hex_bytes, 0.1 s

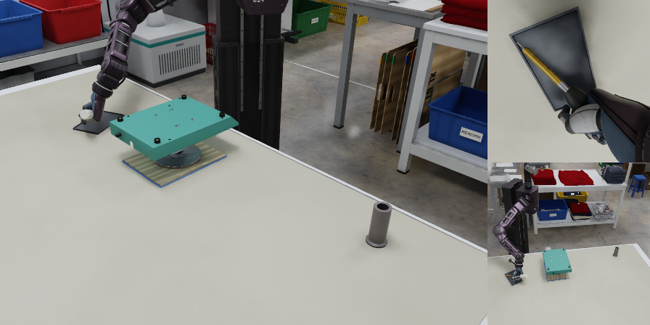R -524 663 1367, -92 33 -19, 37 90 -23, 0, tips 30 53 86, 17 31 58, 5 30 58, -8 27 54, -18 26 51. Base. Camera 705, 0 51 86, 100 -1 0

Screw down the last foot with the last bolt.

81C80E7C37E97AE7DBFFF800800800800800800800800800800800800800800800800800800
